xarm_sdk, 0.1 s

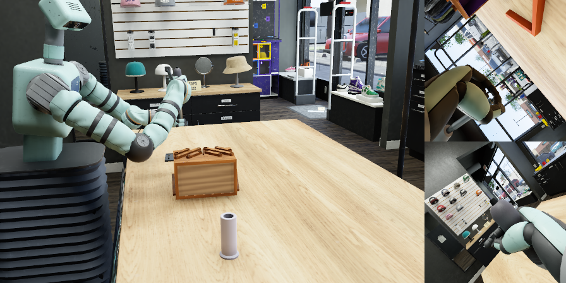R 460 133 350, -55 84 2, 83 55 8, 0, tips 11 45 98, 17 26 97, 5 35 64. L 500 105 178, 69 70 -17, -71 70 1, 0, tips 15 -33 90, 16 -44 91, 6 -37 59. Base. Camera 355 -1507 543, 16 95 -27, 99 -17 -3
right.set_servo_cartesian([460.4, 133.3, 350.3, 76.3, -85.4, -133.1])
right.set_gripper_position(0)
right.move_thumb(10.7, 45.2, 98.1)
right.move_index(17.1, 26.5, 96.6)
right.move_middle(5.0, 35.3, 64.2)
left.set_servo_cartesian([499.8, 105.2, 177.6, 177.5, 80.1, -137.0])
left.set_gripper_position(0)
left.move_thumb(14.6, -33.4, 90.4)
left.move_index(15.8, -44.3, 91.5)
left.move_middle(5.7, -36.5, 58.7)
base.move(0.0, 0.0, 0.0)

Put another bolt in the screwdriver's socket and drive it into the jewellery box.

right.set_servo_cartesian([460.5, 132.9, 355.0, 78.9, -85.4, -135.8])
right.move_thumb(18.7, 57.4, 91.9)
right.move_index(19.2, 15.5, 88.5)
right.move_middle(5.2, 35.9, 61.7)
left.set_servo_cartesian([499.8, 105.0, 177.4, 177.6, 80.1, -137.0])
left.move_thumb(14.5, -35.2, 89.2)
left.move_index(15.7, -42.6, 90.7)
left.move_middle(5.6, -36.5, 58.6)
base.move(0.0, -0.1, 0.0)
